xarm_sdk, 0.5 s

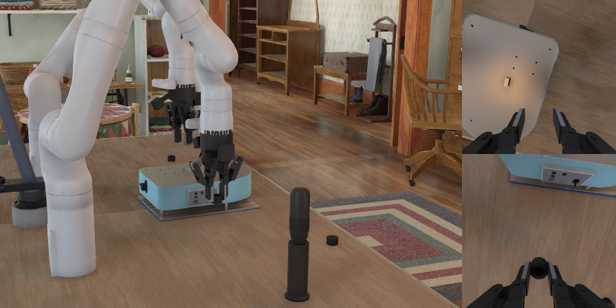R 401 -246 114, 0 0 -100, 98 20 0, 26. L 416 105 171, 0 0 -100, -35 94 0, 44. Camera -65 -1671 565, 32 92 -24, 94 -33 1
right.set_servo_cartesian([400.8, -245.7, 114.3, 179.9, 0.1, 101.7])
right.set_gripper_position(258)
left.set_servo_cartesian([416.0, 104.5, 171.0, -179.8, 0.0, -159.4])
left.set_gripper_position(436)

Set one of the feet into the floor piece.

right.set_servo_cartesian([354.1, -146.2, 155.4, 180.0, 0.0, 101.8])
right.set_gripper_position(239)
left.set_servo_cartesian([435.2, 216.0, 152.8, -179.9, 0.0, -136.2])
left.set_gripper_position(424)
